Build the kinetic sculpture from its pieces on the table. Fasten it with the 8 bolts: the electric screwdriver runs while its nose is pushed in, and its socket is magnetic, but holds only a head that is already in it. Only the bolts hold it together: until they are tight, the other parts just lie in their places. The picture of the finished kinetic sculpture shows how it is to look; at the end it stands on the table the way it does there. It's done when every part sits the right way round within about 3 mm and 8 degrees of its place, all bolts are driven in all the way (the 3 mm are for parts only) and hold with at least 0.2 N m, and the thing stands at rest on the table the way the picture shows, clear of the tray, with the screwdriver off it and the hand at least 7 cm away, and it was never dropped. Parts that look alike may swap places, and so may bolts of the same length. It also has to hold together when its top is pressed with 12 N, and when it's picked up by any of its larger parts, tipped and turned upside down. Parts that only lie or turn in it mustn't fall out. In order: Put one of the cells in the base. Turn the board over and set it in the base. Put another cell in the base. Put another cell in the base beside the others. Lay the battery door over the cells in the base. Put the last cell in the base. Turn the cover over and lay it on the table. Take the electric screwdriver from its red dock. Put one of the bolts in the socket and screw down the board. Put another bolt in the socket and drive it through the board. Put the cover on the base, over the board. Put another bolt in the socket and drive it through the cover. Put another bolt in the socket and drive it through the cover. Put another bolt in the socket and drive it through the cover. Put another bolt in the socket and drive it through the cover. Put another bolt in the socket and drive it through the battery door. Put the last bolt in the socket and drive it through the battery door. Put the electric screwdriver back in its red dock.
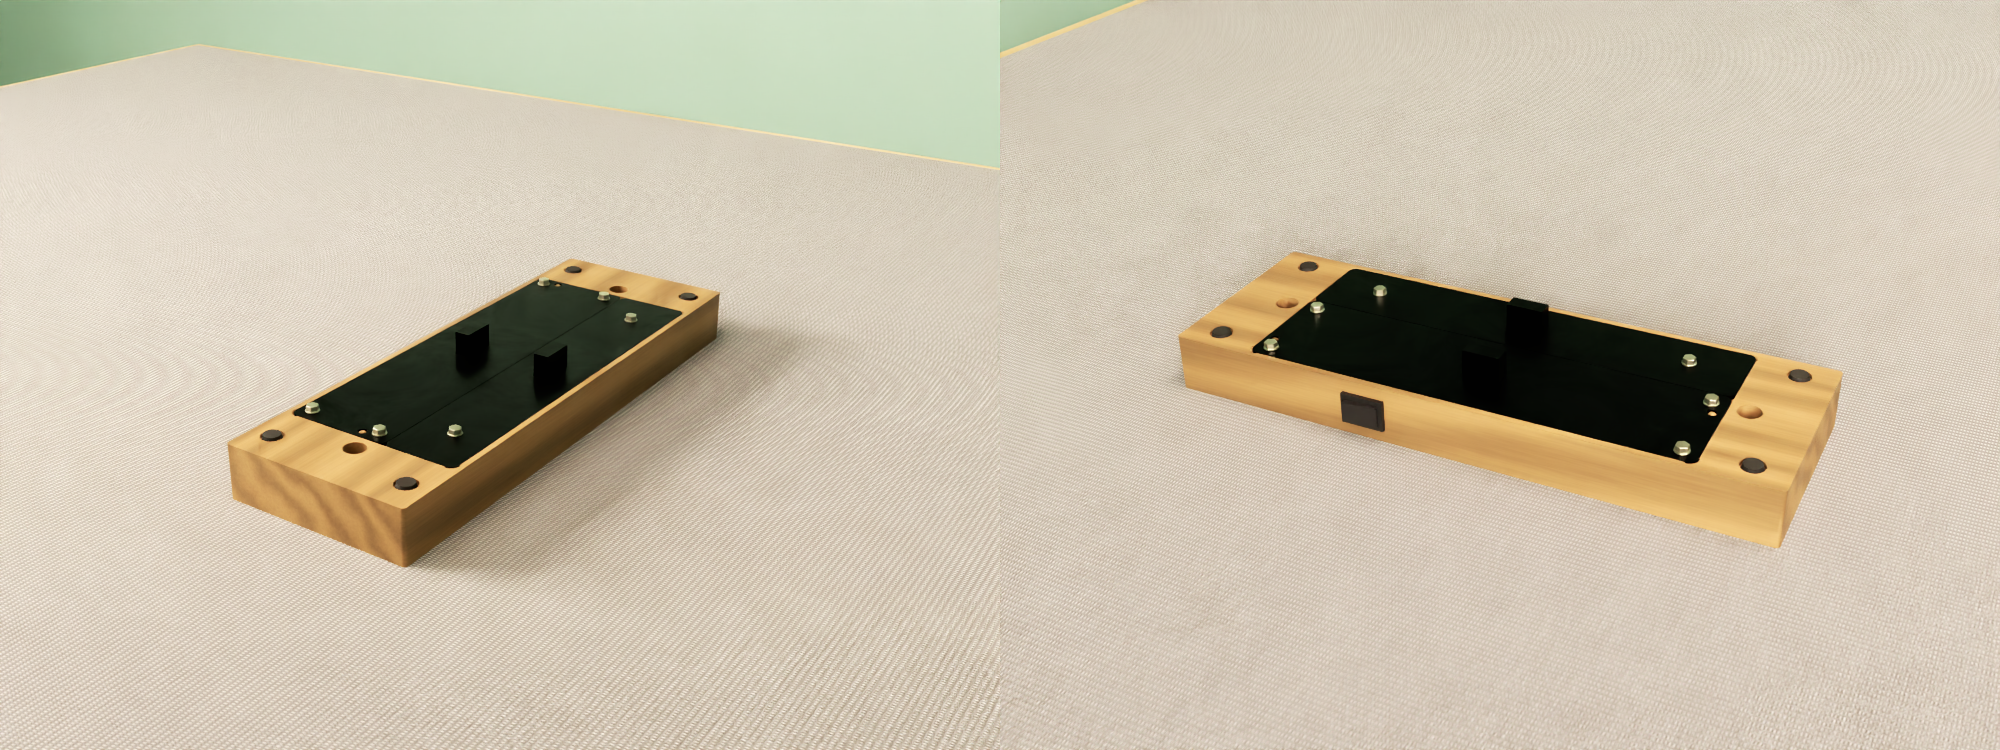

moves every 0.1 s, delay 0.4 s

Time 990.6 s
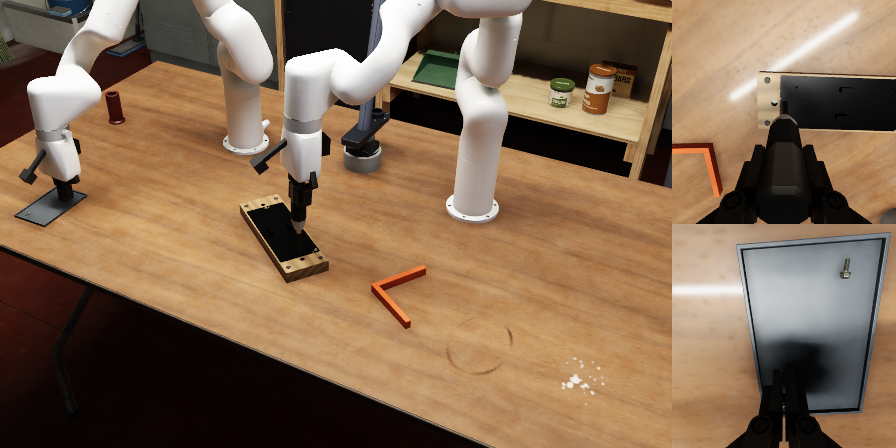C536 R335758635497600495414500550002e405634685 L481719574494600497453500588030e575624622

hold
hold
L503506501
hold
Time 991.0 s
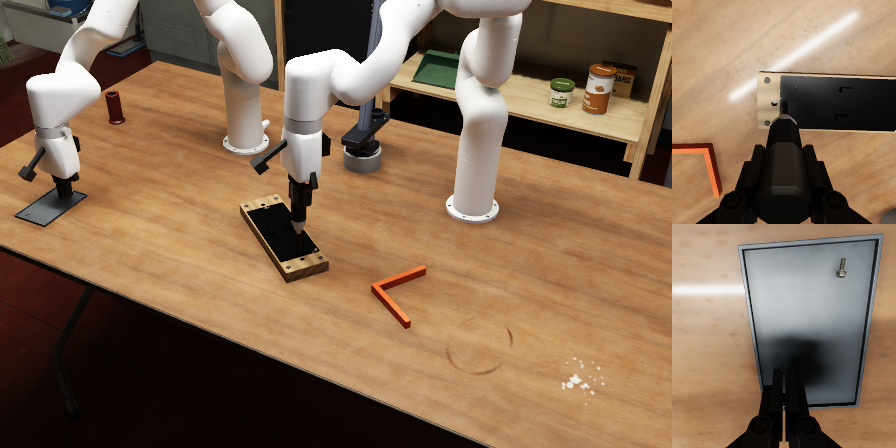C536 R335756635497600496414500550002e406634686 L481719574494600497453500588030e575624622

hold
L502506501
hold
L502506502
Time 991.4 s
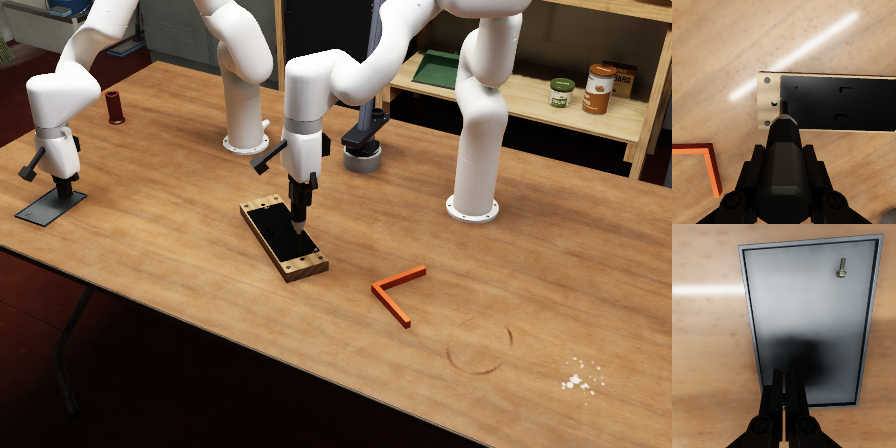C536 R335756635497600496414500550002e406634686 L481720574494600497453500588030e575624622

hold
L503507502
L503507502
hold
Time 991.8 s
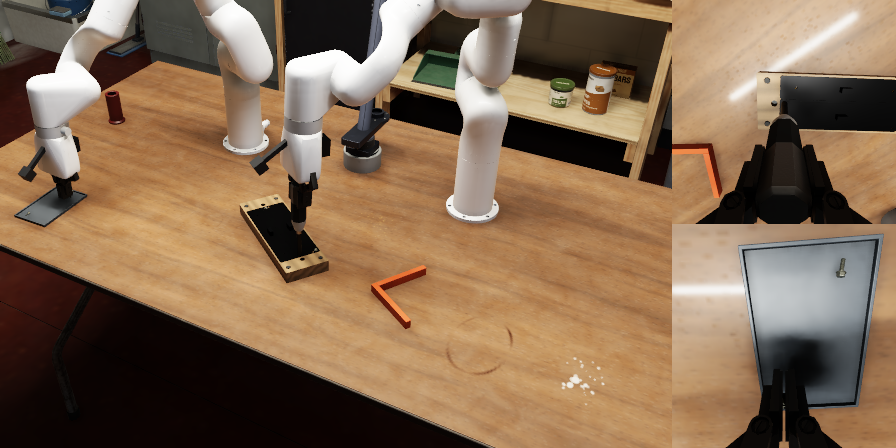C536 R335756635497600495414500550002e406634686 L481720574494600497453499588030e575624622

hold
L503507503
hold
hold
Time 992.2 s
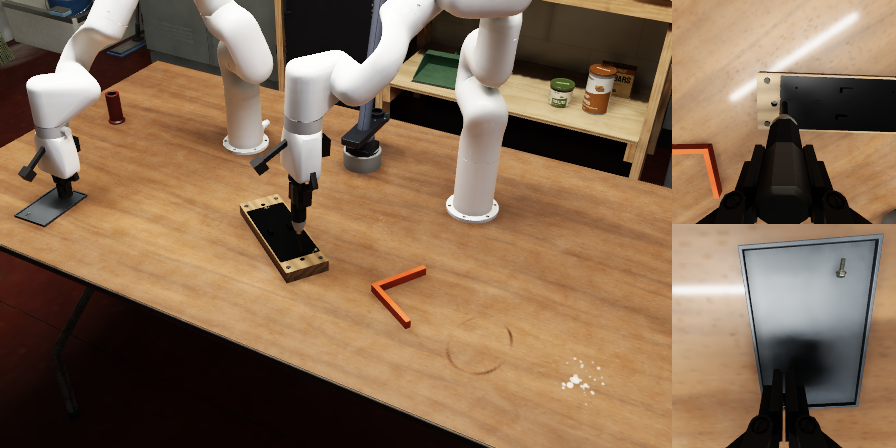C536 R335756635497600495414500550002e406634686 L481720574494600497453500588030e575624622

hold
hold
hold
hold
hold
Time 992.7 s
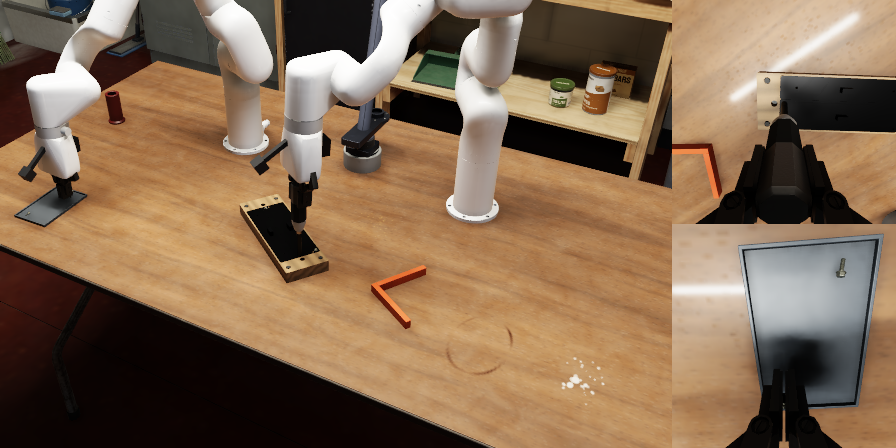C536 R335756635497600495414500550002e406634686 L481720574493600496453500588030e575623622

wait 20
L501503501501499499500
L500499500501498499500
L499498499501497499500
L499499500501496499500
L498498499
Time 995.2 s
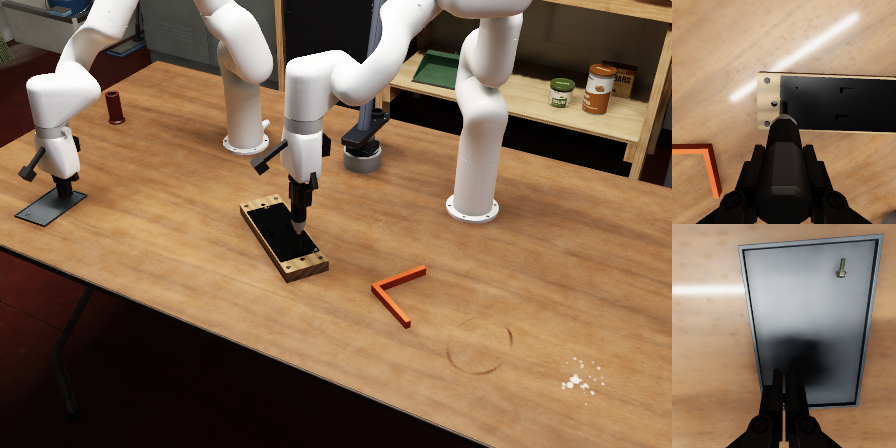C536 R335756635497600495414500550002e406634686 L481720574494600496453500588030e575623622

L498497499500499500500
hold
L499495499
L499493500
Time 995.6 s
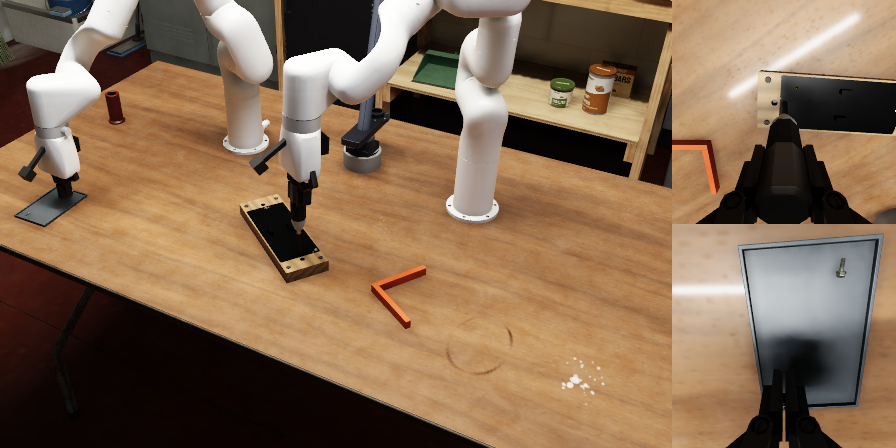C536 R335756635497600496414500550002e406634686 L481719574495600497450500586030e574624622

L500491500
hold
hold
hold
